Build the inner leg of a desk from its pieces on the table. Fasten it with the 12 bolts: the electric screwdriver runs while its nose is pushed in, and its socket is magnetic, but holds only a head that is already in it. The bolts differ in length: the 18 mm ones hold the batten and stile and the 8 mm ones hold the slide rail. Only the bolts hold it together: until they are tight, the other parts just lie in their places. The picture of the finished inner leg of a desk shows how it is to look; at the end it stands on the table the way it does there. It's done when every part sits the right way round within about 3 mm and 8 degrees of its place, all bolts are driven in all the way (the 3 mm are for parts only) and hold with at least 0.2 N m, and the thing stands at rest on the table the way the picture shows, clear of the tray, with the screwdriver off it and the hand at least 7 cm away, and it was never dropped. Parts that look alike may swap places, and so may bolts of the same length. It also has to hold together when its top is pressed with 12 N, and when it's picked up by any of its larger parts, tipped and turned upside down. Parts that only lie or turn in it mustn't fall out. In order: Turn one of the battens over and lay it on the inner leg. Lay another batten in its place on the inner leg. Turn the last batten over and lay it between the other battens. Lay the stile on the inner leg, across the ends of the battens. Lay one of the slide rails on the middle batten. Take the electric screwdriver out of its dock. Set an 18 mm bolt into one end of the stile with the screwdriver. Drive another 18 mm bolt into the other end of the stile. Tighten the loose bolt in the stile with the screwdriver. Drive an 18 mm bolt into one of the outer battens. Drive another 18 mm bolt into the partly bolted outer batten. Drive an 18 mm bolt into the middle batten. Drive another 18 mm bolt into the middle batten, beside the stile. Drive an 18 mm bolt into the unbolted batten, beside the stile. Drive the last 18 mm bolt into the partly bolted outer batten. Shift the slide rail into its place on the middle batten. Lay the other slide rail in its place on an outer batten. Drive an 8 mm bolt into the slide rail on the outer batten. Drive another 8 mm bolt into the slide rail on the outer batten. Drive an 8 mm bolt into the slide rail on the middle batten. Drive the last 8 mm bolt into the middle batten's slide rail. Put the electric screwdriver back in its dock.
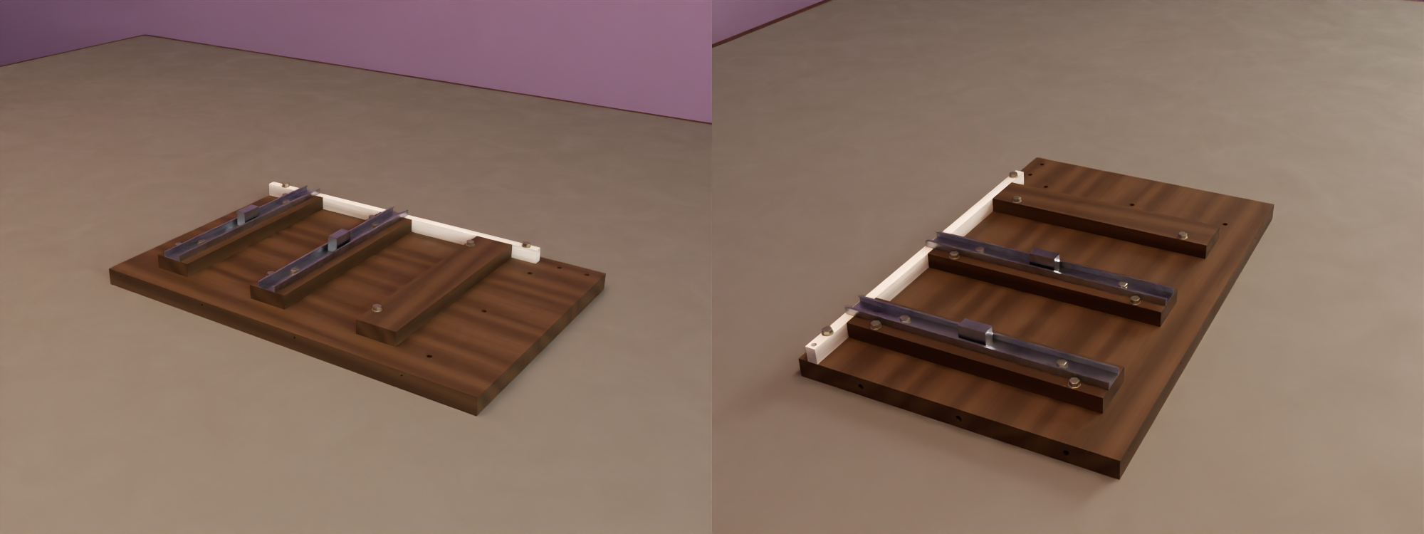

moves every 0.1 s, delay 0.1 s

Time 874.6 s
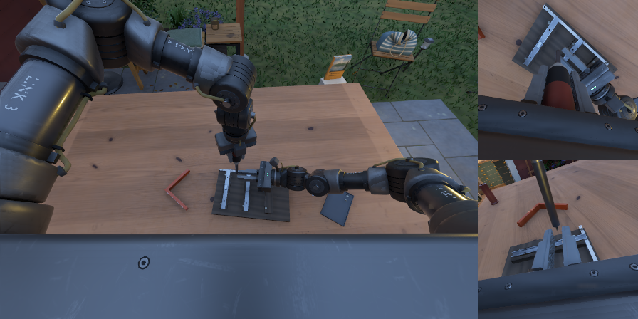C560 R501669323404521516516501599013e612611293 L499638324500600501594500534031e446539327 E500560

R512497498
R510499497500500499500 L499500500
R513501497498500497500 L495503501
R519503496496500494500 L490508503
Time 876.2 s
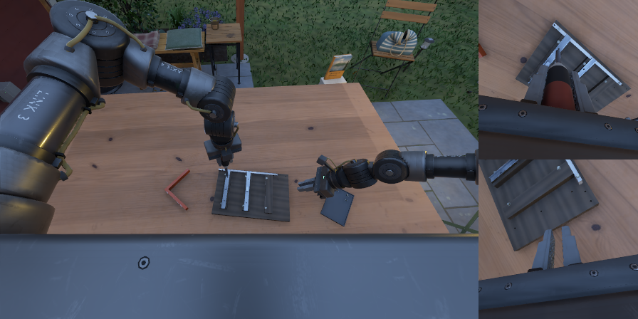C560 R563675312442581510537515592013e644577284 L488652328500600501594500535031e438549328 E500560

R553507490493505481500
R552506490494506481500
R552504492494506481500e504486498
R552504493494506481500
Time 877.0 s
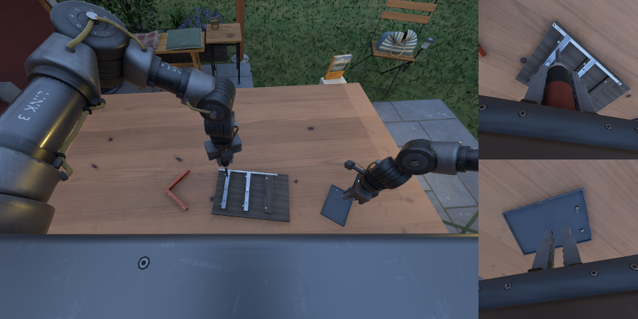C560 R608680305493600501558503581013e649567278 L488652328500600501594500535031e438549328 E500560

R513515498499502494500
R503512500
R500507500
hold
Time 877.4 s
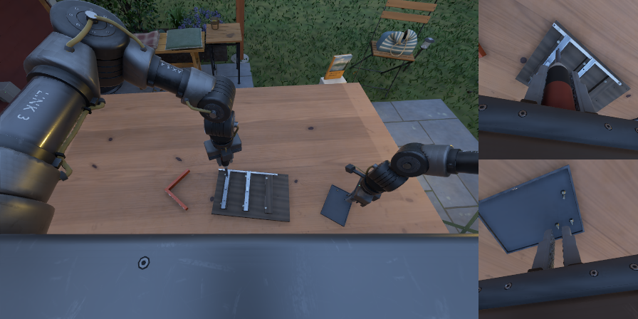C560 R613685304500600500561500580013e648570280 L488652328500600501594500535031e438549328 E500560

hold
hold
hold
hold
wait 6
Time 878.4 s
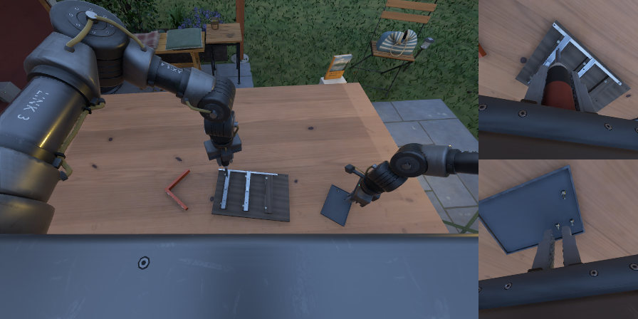C560 R613685305500600500560500580013e648570280 L488652328500600501594500535031e438549328 E500560

hold
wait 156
R500501500500500500503 L500500500
R500503500 L501503501
R500506499500500500496 L501506501
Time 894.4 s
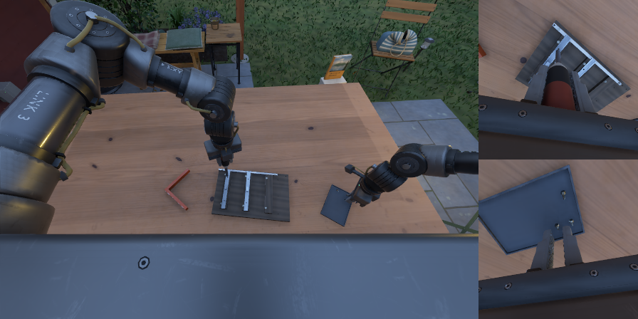C560 R613686305500600500560500580016e648570280 L488653329500600501594500535031e438549328 E500560

R500510499 L500506500
R499511499 L500504499
R499508499 L500503500
R500505499 L500504500
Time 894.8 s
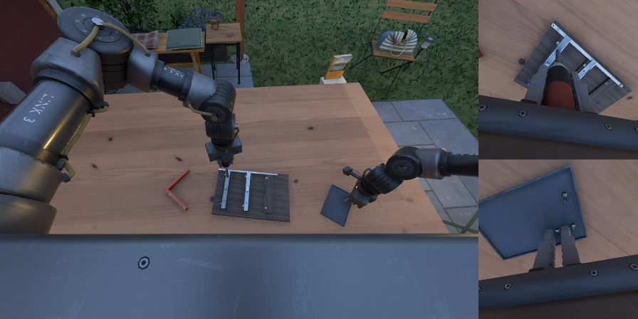C560 R613690304500600500560500580011e647573281 L489655329500600501594500535031e438551328 E500560

L500504499
L500503499
hold
hold
R500500500499500500496
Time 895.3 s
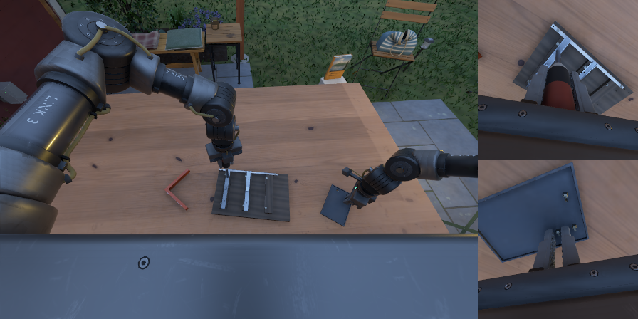C560 R613691304500600500560500580011e646574281 L489657329499600501594500535031e439553328 E500560

hold
hold
hold
R500500500500500500497
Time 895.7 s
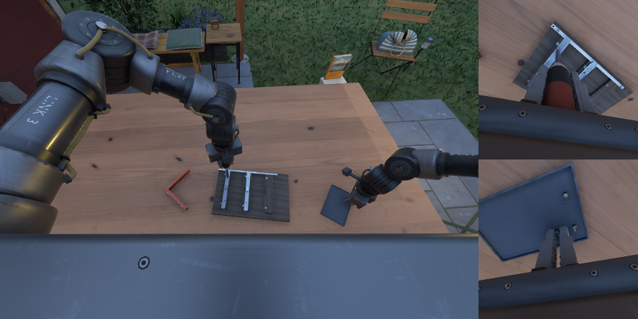C560 R613691304500600499560501580007e646574282 L489657329499600501594500535031e439552328 E500560

hold
hold
R499499501
R498499501
hold
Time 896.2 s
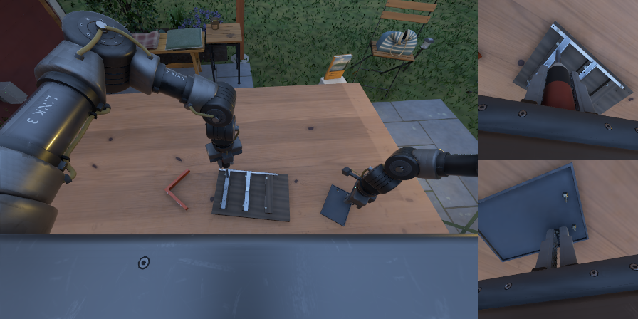C560 R613691304500600499560501580006e646574282 L489657329499600501594500535031e439552328 E500560

R499500500500500500504
R500500500
hold
hold
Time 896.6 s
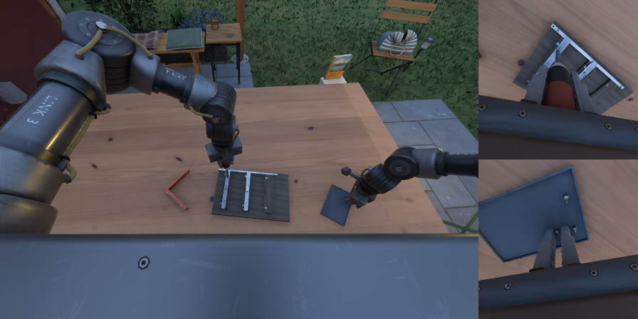C560 R612691305500600499560501580010e646574282 L489657329499600501594500535031e439552328 E500560

hold
R502499498
R504499497
R504500497
R502502498
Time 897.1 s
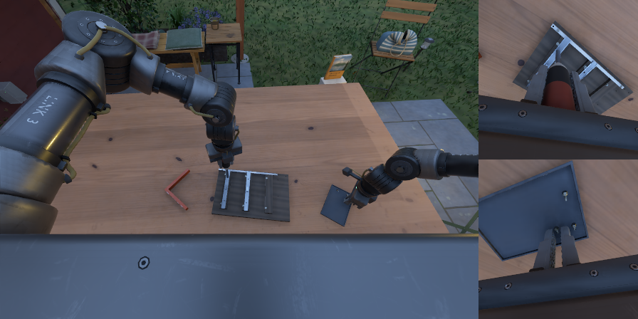C560 R613690304500600499560501580010e646573281 L489657329499600501594500535031e439552328 E500560

hold
hold
R500500500500500500496
hold
hold
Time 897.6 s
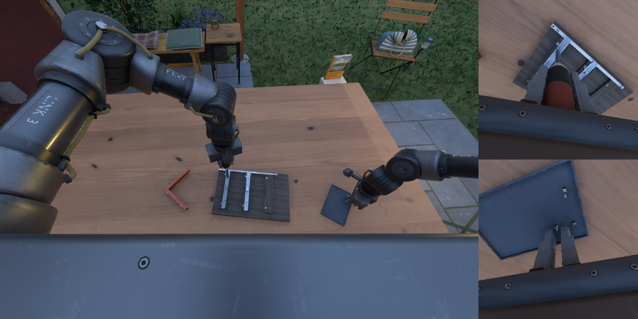C560 R614691303500600499560501580010e647574281 L489657329499600501594500535031e439552328 E500560

hold
R500500499500500499497
hold
hold
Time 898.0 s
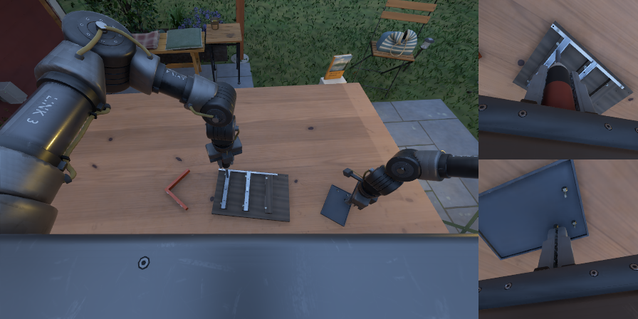C560 R614691303501600499560500580002e647574281 L489657329499600501594500535031e439552328 E500560

hold
hold
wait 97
R500498500 L499502500
R500493500 L499504500
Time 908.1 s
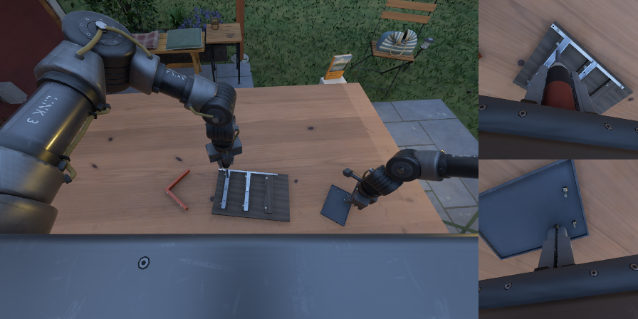C560 R614691303501600499560500580002e646574281 L489657329499600501594500535031e439552328 E500560

R497484501500500501500 L499505500
R491473502501499505500
R482466503502497509500
R470464505502495513500 L499503500
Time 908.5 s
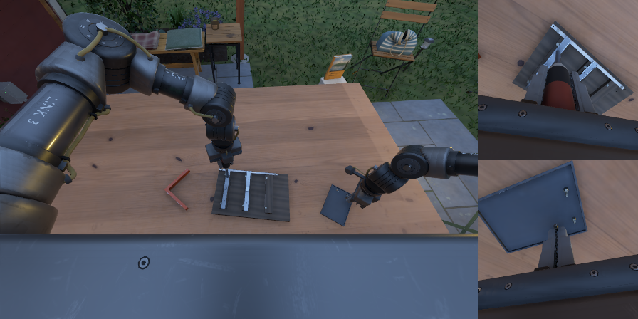C560 R612684304498600500560501580002e649570278 L488657329500600501594500535031e439553328 E500560

R461464508503494517500
R456466509505493520500e507488488 L499504500
R453468509506492522500
R451470509507492523500
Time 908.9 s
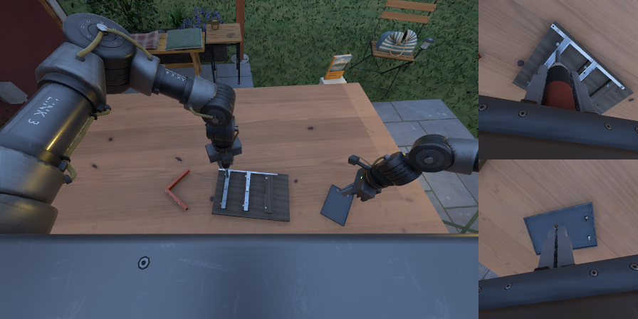C560 R597669306475597504552510585002e653564273 L488658329500600501594500535031e439553328 E500560

R449473509508492524500
R446476510509492525500
R446479510510493525500 L499504500
R446483511511493525500e494515508
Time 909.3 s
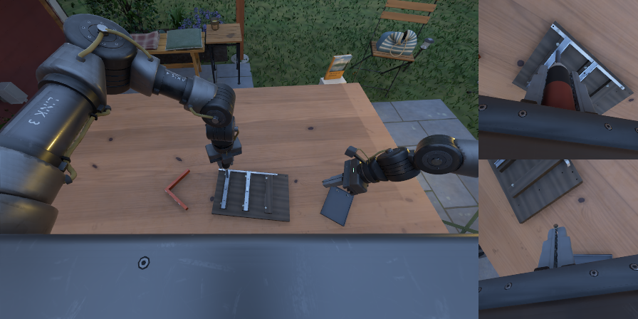C560 R575657310443582509536515592002e654565271 L488658329500600501594500535031e438554329 E500560

R446487511512494526500
R446491510512495526500 L500504500
R447496509513495525500
R451501509513496523500
